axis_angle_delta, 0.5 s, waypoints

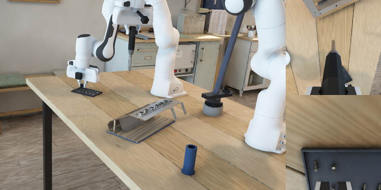R 486 -552 35, 0 0 -100, -53 85 0, 9. L 412 -181 394, 0 0 -100, 100 0 0, 28. Camera 1229 1119 595, -54 -78 -31, -83 55 8

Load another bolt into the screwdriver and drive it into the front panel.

right position: -0.1 0.0 -0.3; rotation: -0.60 -0.69 0.42 0.4; gripper: 1.0
left position: 0.0 0.0 0.1; gripper: 0.0
